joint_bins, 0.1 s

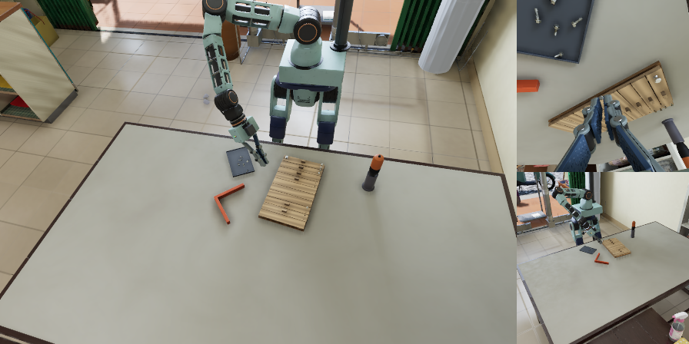R joints 81 73 59 114 -45 31 -65, 466 -102 79, 28 51 -81, -87 49 0, 6. Torso joints 398. Base. Camera 1201 130 1025, -57 -20 -80, -23 97 -8

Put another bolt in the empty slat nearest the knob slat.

100 107 113 137 117 113 173 0 129 128 128 128
